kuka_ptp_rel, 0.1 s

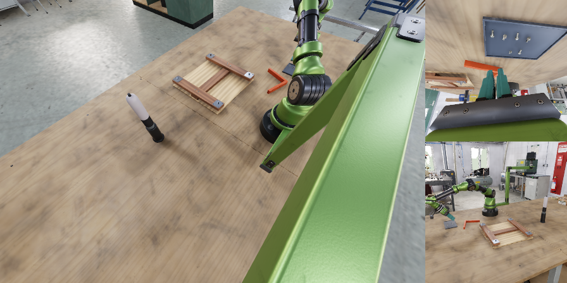R joints 51 63 -47 67 -15 135 105, 127 -390 74, -6 64 -77, -96 -25 -13, 10. Camera 19 449 527, 29 -37 -88, -79 -61 0

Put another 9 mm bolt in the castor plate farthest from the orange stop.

PTP_REL {A1 0.44, A2 0.59, A3 -1.09, A4 0.61, A5 0.03, A6 0.46, A7 1.65}
